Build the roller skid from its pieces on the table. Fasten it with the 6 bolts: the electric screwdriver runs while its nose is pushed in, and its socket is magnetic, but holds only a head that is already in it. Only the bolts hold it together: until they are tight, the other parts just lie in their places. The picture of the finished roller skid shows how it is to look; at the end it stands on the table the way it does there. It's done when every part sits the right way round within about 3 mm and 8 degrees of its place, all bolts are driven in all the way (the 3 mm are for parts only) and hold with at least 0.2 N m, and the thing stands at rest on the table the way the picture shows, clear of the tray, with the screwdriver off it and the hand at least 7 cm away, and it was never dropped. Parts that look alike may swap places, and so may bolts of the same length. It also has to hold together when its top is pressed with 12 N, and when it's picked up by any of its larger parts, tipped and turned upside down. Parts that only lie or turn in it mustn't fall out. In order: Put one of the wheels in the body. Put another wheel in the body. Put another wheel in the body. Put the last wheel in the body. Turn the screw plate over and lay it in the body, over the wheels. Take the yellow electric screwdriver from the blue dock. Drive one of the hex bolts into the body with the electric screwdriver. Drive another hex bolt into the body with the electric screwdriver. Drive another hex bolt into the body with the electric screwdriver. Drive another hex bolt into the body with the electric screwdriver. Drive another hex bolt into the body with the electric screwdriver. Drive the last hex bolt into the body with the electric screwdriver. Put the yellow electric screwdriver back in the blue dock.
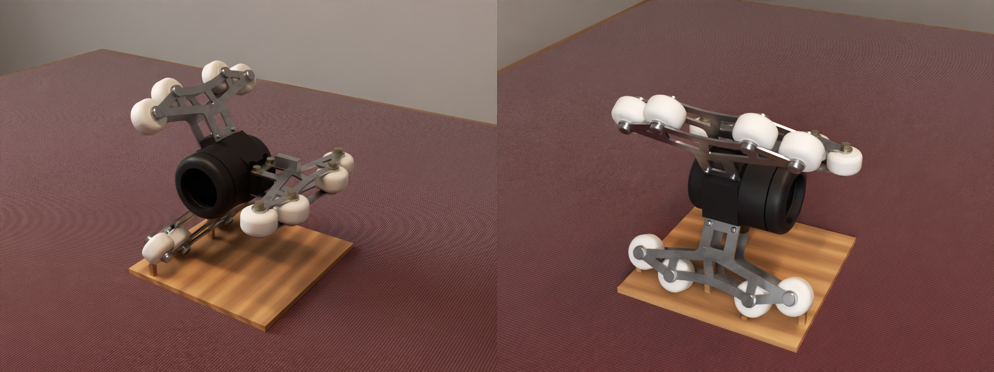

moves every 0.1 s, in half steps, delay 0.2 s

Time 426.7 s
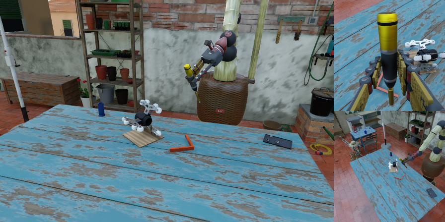C524 R524569516434564461445494583030e595455617

R410472520491516514500
R410476518491514514500
R409480516492514515500
R409482513492516515500
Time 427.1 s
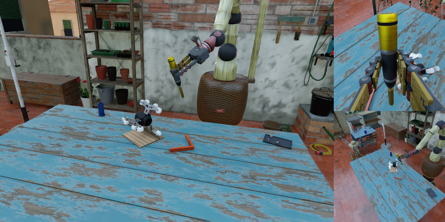C524 R504563520424555465455495589030e590457615

R410484512494516514500
R410488512494514514500
R412490513494514514500
R412498513494514514500
